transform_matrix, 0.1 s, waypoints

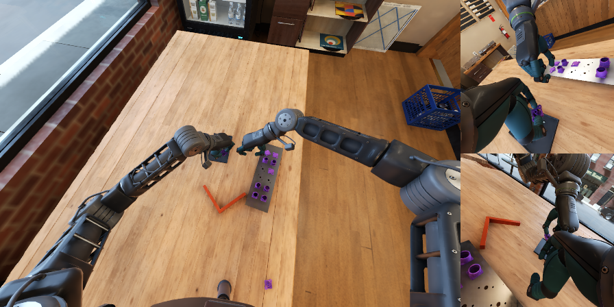R 501 -42 82, -13 -1 -99, -9 100 0, 19, tips 17 23 107, 17 71 108, 6 43 74, -10 40 66. L 499 72 77, 0 -1 -100, -71 71 0, 9, tips 18 -30 107, 18 -63 108, 7 -45 63, -10 -43 56. Base. Head 7 65. Camera 220 8 684, 42 5 -91, 12 -99 0
right matrix: -0.987 -0.094 -0.126 0.501 -0.094 0.996 -0.011 -0.042 0.127 0.001 -0.992 0.082; gripper: 0.019; thumb: 0.017 0.023 0.107; index: 0.017 0.071 0.108; middle: 0.006 0.043 0.074; ring: -0.010 0.040 0.066
left matrix: -0.709 -0.705 -0.002 0.499 -0.705 0.709 -0.005 0.072 0.005 -0.002 -1.000 0.077; gripper: 0.009; thumb: 0.018 -0.030 0.107; index: 0.018 -0.063 0.108; middle: 0.007 -0.045 0.063; ring: -0.010 -0.043 0.056
base: 0.000 0.000 0.000
head: 0.123 1.135

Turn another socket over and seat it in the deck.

right matrix: -0.988 -0.094 -0.125 0.501 -0.094 0.996 -0.010 -0.043 0.126 0.002 -0.992 0.081; thumb: 0.017 0.024 0.107; index: 0.017 0.070 0.108
left matrix: -0.709 -0.705 -0.002 0.499 -0.705 0.709 -0.004 0.071 0.004 -0.001 -1.000 0.077; gripper: 0.000; thumb: 0.018 -0.034 0.105; index: 0.019 -0.059 0.106; middle: 0.007 -0.044 0.063; ring: -0.010 -0.042 0.056
base: 0.000 0.000 -0.002
head: 0.133 1.131
